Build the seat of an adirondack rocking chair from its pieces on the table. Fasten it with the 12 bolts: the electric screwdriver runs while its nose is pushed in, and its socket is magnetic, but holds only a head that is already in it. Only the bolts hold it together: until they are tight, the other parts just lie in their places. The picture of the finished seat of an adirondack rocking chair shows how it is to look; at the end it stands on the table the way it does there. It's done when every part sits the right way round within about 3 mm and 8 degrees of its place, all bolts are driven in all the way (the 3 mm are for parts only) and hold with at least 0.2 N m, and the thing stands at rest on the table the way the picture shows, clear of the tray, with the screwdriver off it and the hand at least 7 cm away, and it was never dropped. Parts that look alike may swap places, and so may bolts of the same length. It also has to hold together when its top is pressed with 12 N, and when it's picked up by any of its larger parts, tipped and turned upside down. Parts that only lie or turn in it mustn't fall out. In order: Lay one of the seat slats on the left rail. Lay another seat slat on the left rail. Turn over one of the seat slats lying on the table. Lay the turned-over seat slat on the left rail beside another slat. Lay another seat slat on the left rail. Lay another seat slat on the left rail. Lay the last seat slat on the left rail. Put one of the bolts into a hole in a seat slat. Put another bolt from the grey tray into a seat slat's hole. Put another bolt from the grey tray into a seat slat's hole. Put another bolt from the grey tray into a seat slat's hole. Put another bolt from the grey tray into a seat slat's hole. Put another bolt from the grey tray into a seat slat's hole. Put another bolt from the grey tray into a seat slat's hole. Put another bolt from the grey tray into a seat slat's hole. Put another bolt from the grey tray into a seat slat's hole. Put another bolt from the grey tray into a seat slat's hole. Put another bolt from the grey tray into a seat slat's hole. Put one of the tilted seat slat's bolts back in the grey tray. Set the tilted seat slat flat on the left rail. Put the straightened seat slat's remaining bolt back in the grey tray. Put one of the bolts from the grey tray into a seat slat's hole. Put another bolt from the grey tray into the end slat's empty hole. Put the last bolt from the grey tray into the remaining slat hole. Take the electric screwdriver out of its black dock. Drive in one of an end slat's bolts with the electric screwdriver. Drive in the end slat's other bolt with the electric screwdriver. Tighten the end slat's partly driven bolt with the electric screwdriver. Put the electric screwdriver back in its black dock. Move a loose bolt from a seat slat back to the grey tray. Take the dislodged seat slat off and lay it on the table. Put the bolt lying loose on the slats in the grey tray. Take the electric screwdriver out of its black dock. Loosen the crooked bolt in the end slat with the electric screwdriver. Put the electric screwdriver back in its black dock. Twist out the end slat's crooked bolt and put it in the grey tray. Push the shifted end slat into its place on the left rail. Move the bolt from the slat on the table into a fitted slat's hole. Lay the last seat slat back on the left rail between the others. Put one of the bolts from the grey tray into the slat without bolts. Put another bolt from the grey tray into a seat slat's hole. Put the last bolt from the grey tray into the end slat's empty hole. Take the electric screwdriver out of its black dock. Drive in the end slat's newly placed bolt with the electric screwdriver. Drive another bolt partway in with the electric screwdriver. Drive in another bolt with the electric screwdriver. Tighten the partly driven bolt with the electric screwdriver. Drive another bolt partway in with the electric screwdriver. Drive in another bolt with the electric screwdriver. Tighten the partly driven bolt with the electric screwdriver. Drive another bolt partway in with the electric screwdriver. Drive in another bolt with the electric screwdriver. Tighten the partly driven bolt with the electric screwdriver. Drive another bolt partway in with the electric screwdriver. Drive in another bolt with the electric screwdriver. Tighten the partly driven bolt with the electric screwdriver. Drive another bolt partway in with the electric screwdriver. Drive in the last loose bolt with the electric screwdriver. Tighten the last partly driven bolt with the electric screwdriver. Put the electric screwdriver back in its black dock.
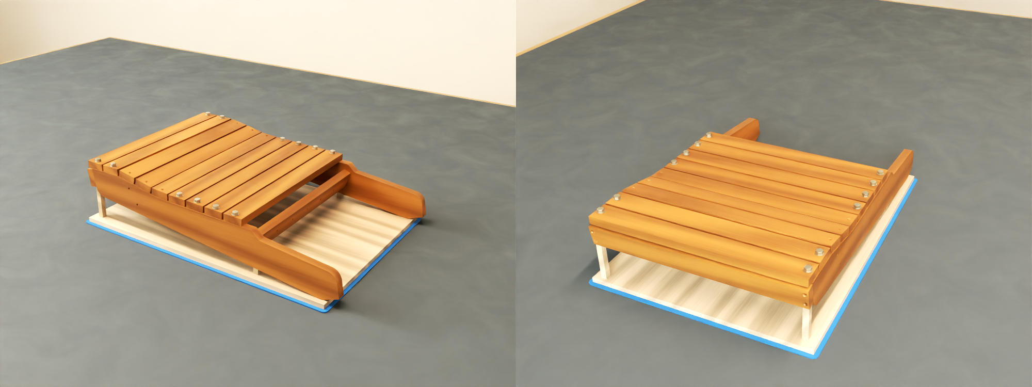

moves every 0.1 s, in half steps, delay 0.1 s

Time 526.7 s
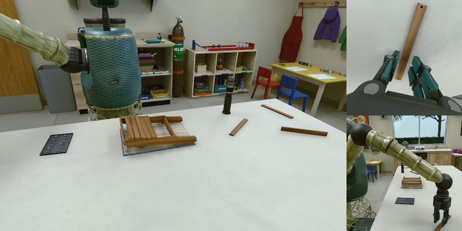C526 R327618369500600501463501407034e306499471

R502498500
hold
hold
hold
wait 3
